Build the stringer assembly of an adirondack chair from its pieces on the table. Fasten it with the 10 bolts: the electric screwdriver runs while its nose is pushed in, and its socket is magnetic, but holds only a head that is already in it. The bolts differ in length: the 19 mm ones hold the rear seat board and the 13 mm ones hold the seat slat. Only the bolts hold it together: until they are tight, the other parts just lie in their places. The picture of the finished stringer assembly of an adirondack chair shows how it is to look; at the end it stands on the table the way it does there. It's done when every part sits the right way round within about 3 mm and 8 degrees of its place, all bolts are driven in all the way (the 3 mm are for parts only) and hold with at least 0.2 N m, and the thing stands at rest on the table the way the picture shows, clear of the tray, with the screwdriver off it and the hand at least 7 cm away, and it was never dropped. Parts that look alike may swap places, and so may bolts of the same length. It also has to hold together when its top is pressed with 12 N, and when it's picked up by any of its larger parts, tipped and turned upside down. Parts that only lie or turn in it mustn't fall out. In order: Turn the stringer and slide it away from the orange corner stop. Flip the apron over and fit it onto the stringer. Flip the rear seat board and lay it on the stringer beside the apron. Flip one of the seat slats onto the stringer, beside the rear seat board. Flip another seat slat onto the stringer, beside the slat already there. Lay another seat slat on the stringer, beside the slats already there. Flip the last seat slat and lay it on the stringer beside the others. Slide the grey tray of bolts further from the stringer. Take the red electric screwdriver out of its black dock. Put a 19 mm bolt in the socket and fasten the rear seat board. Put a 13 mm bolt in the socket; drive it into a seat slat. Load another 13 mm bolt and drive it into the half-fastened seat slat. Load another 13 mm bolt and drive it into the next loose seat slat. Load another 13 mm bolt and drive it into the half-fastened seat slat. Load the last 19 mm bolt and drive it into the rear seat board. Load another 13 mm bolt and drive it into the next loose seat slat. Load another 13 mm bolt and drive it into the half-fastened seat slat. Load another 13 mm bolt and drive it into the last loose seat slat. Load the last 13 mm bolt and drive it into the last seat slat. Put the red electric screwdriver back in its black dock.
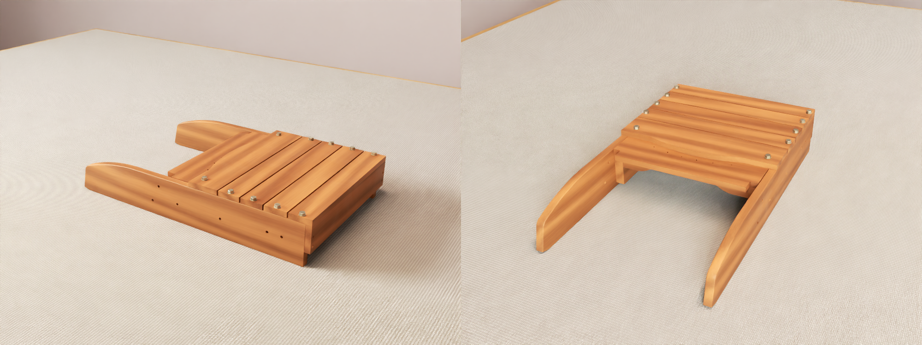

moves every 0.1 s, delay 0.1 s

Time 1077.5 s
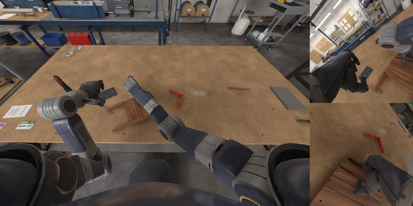C555 R483655359481598495590519540026t516518607i516575608m506544574r490541564l478540557e518605290 L433604336501594534500534406027t516482606i516424607m506456574r490460566l479461560e440632256 E500555

hold
hold
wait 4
R500499499
R498499498
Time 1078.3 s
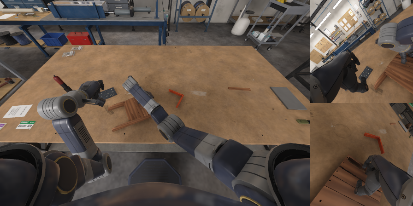C555 R483655359481598495590519540026t516518607i516575608m506544574r490541566l479539559e518605290 L433604336501594534500534406027t516482606i516424607m506456574r490460566l479461560e440632256 E500555

R497499497
R497499497
R497499498
R498500498
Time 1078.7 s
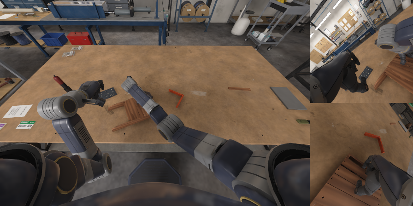C555 R481655358481598495590519540026t516518607i516575608m506544574r490541566l479539559e517605290 L433604336501594534500534406027t516482606i516424607m506456574r490460566l479461560e440632256 E500555

R499500498
R499499498
R499499498
R499499498
